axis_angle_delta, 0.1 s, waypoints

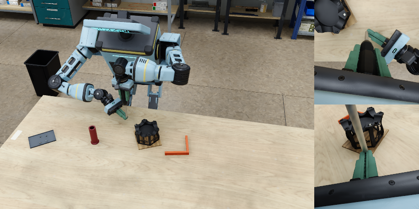R 416 51 842, 41 83 -37, 90 -43 2, 1. L 420 62 994, 0 0 -100, -23 -97 0, 28. Base. Camera 1744 590 2098, -75 -19 -64, -23 97 -3

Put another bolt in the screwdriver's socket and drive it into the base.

right position: 0.0 0.0 0.0; rotation: 0.95 -0.28 -0.14 0.4; gripper: 0.0
left position: 0.0 0.1 -0.1; rotation: 0.01 0.01 -1.00 28.2; gripper: 0.0
base: 0.0 0.0 0.0
